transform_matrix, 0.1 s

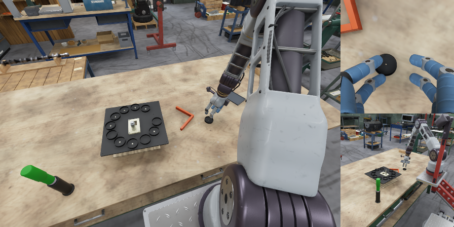R 731 -253 54, 11 6 -99, 43 -90 -1, 43, tips 19 -31 145, 18 28 145, -18 29 145, -18 -29 145. Base. Head -18 48. Camera 254 166 684, 64 -21 -74, -31 -95 0
matrix: 0.894 0.433 0.112 0.731 0.428 -0.901 0.064 -0.253 0.129 -0.009 -0.992 0.054; gripper: 0.043; thumb: 0.019 -0.031 0.145; index: 0.018 0.028 0.145; middle: -0.018 0.029 0.145; ring: -0.018 -0.029 0.145
base: 0.000 0.000 0.000
head: -0.314 0.837

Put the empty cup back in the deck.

matrix: 0.912 0.409 0.023 0.715 0.409 -0.913 0.009 -0.235 0.025 0.001 -1.000 0.042; gripper: 0.057; thumb: 0.019 -0.037 0.146; index: 0.018 0.037 0.147; middle: -0.018 0.037 0.146; ring: -0.018 -0.037 0.146
head: -0.312 0.837
